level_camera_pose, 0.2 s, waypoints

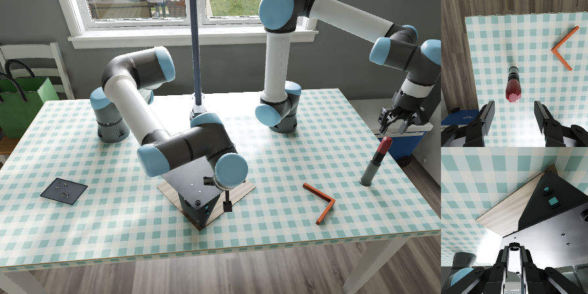R 13 702 602, -6 82 57, -100 -1 -10, 17. L 601 598 756, -1 100 1, -100 -1 -6, 60. Camera 1638, 1 67 74, 100 -1 0
R503676401494582557400499490017 L650650439499600501400499494060

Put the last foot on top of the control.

R503676400493582556401499490010
